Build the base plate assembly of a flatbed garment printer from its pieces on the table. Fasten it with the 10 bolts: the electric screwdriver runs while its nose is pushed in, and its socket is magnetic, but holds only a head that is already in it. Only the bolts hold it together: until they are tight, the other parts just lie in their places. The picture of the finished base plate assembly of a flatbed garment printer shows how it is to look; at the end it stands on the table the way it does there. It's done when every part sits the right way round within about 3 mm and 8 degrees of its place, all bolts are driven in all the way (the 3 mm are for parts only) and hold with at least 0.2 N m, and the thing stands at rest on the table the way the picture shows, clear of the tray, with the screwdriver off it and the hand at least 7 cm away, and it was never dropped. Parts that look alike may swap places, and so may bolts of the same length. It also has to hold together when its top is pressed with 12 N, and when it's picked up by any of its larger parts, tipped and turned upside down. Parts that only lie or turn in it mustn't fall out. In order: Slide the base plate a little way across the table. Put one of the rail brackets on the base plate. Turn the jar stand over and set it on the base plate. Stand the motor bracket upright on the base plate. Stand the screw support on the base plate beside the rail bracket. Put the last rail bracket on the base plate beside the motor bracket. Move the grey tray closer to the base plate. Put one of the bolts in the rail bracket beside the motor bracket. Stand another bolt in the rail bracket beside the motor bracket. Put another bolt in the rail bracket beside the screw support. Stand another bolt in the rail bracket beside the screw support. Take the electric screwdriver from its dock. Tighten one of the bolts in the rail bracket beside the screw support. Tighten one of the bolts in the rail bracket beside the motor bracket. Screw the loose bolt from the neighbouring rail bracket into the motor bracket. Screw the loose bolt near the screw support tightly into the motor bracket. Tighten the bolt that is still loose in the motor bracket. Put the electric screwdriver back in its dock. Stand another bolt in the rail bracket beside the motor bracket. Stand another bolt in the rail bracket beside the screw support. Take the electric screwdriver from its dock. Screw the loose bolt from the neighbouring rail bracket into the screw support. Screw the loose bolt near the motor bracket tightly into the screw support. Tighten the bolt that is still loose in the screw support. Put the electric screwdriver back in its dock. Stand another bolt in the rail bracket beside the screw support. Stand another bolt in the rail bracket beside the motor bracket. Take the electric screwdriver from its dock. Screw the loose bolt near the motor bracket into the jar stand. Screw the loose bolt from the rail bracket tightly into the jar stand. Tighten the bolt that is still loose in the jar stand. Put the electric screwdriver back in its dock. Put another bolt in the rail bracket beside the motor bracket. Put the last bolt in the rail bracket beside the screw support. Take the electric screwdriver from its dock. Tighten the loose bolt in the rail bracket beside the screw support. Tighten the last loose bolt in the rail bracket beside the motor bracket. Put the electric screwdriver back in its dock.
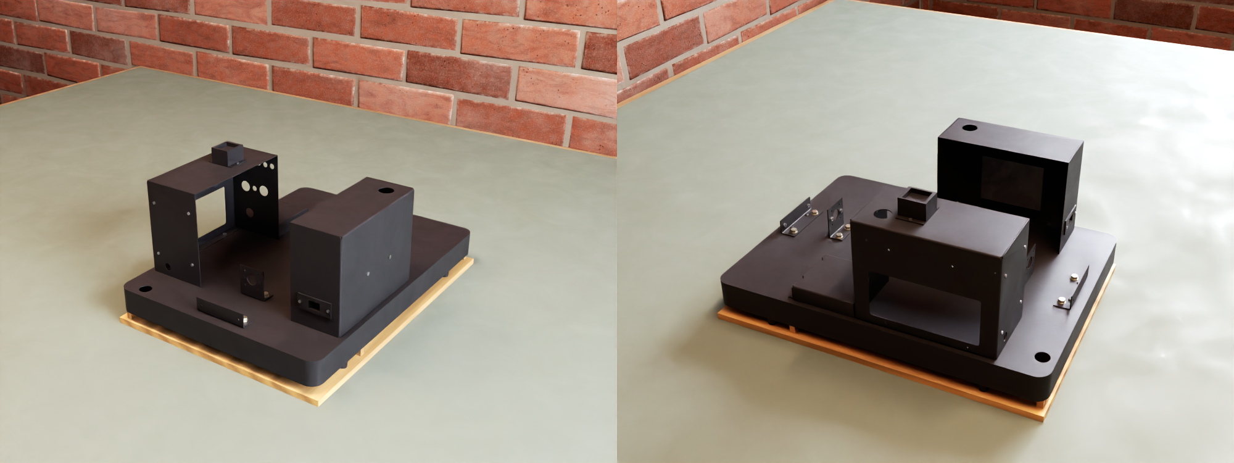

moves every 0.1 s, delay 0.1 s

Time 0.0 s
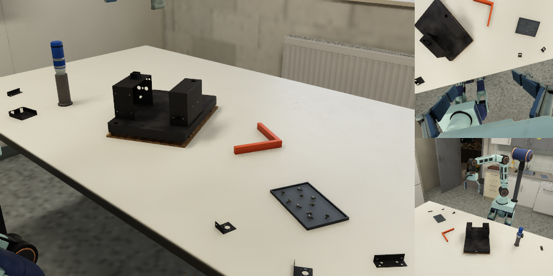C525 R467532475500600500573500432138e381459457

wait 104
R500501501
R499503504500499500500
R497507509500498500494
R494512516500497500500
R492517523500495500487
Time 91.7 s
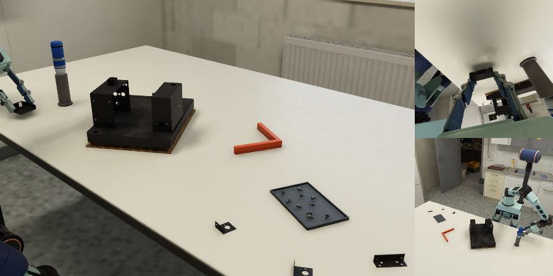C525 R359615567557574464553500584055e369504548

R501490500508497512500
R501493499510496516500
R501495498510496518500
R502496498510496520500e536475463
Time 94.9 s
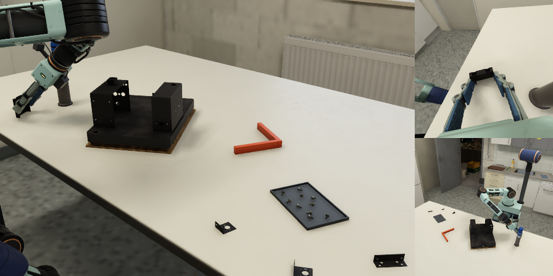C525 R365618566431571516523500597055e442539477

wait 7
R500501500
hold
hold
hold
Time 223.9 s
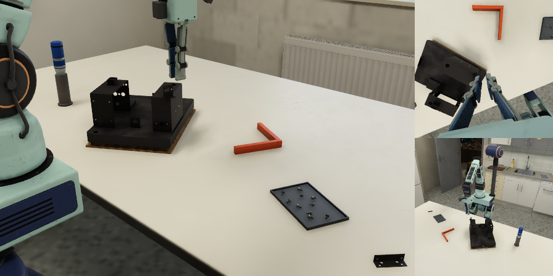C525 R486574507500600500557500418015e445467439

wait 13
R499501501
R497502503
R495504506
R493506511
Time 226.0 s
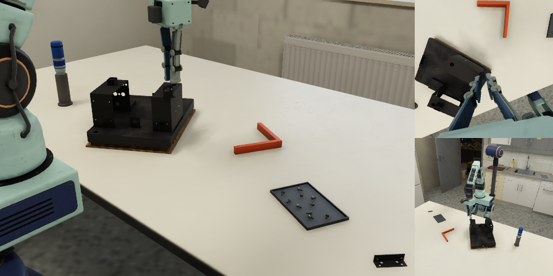C525 R481579513500600500557500418015e445469444

R498510503
R500507501
R500504500
hold
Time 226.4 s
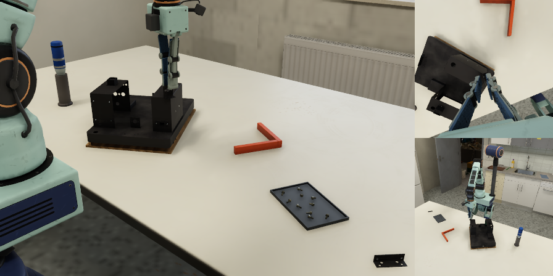C525 R480583514500600500557500418015e446470446

hold
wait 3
R500500500500500499485
hold
hold
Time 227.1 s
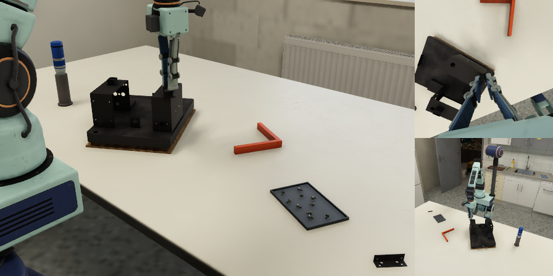C525 R480583514501600500557500418011e446470446

hold
hold
hold
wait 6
R501499500
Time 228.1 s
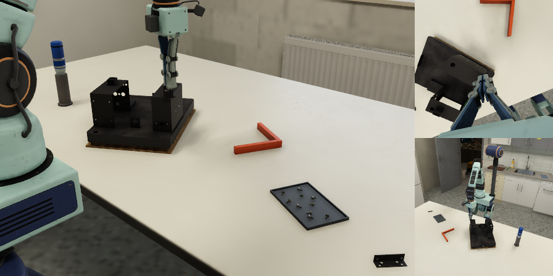C525 R480583514501600500557500418000e445470446

R503496501
R507494502
R512493504
R515494505
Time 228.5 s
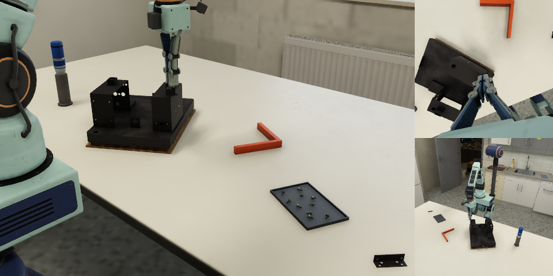C525 R483581515501600500557500418000e447471446

R514496504
R511498502
hold
R501500500
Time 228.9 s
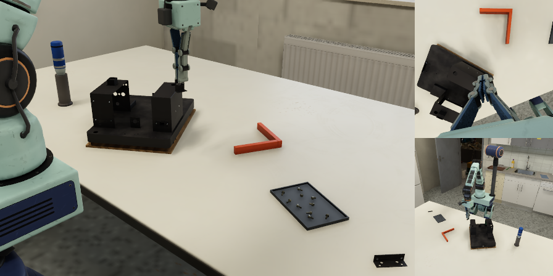C525 R488580516500600500557500418000e449472447

hold
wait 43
R500499501
R500496501500501500500
R498494503500502500500
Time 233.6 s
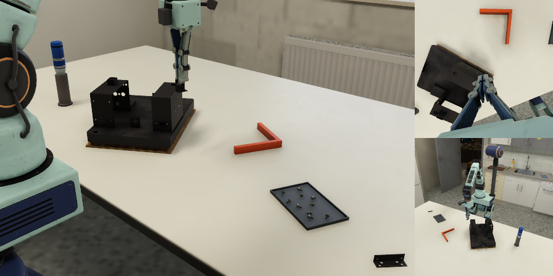C525 R488579516501600500557500418000e448472447

R496493508500504500500
R493493515500507500500
R490496524500510501500
R488499531500514500500
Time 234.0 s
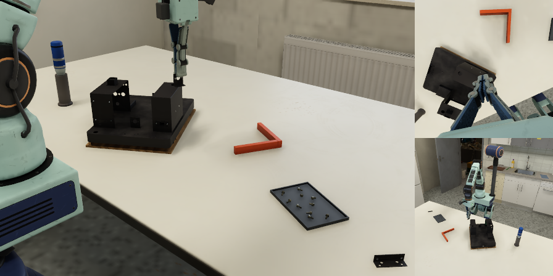C525 R486576521500600500550500413000e448473451

R486502537500516500500
R483504541500517500500
R482506542501518500500
R481507541501518500500
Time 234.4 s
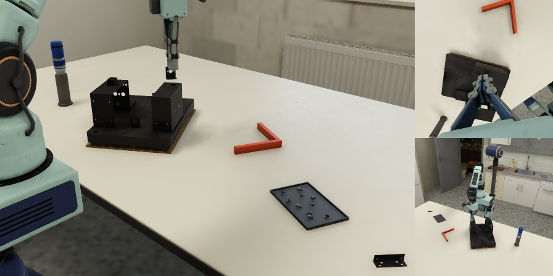C525 R478578540500600500523500403000e446482463

R482510539501517500500
R485514538501516500500
R486519534501515500500
R487524531501514499500
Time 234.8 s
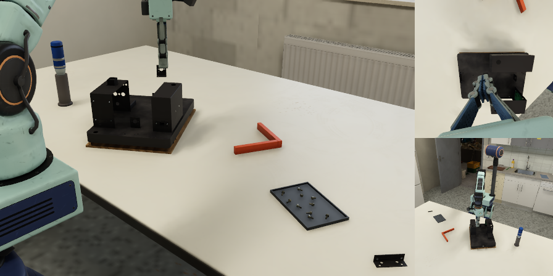C525 R472582555500600500502500400000e443495475

R489529526501512499500
R491531520501509500500
R494529514501506500500
R496523510501504500500
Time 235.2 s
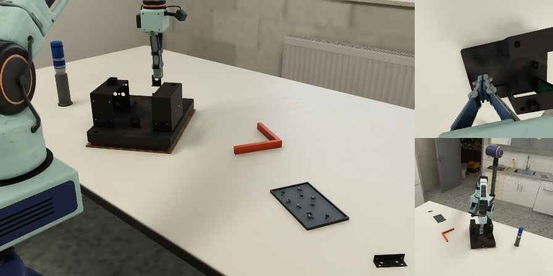C525 R467595565500600500485500401000e442508484

R497516506
R499510502
hold
hold
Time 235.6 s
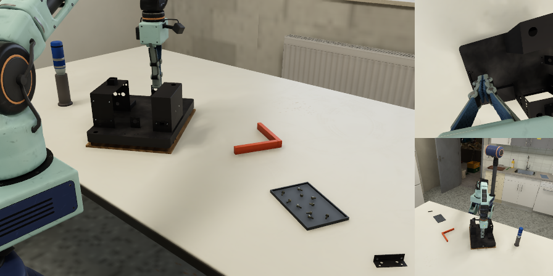C525 R466601567500600501482501402000e442510485

R500500500
hold
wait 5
R500503499
R500506499
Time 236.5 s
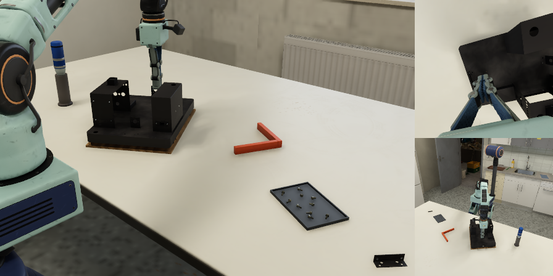C525 R466602567500600501483501402000e442510485

R500508499500501500500
R500510500
R500508500
R500505500
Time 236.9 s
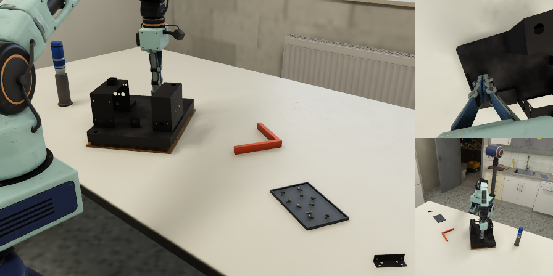C525 R466606567500600500482500402000e442512485

hold
hold
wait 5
R500500500501500500500
hold
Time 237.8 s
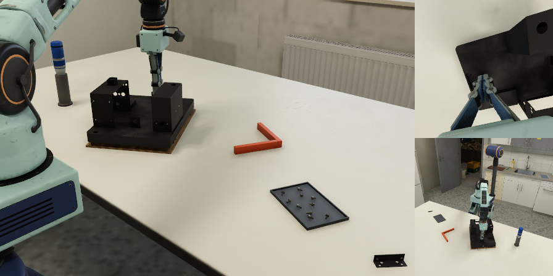C525 R466606567500600501482501402000e442511485

hold
hold
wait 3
R500502500
R500504500
